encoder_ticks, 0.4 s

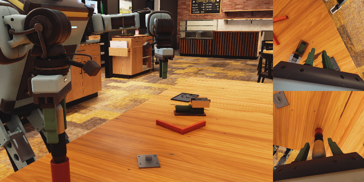R joints 103 61 -70 86 83 -97 -6, 542 -434 158, 0 0 -100, 49 -87 0, 62. L joints 127 53 -103 109 -86 83 -83, 485 268 153, 0 -1 -100, -67 74 -1, 25. Torso joints 397. Base. Camera 938 -818 369, -46 85 -24, 88 47 -1
3225,2738,1249,3024,2989,948,1978,62,3494,2656,871,3291,1065,2989,1107,25,397,0,0,2048

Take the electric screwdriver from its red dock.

3225,2738,1250,3025,2989,948,1979,0,3494,2656,871,3291,1066,2989,1107,25,397,0,0,2048
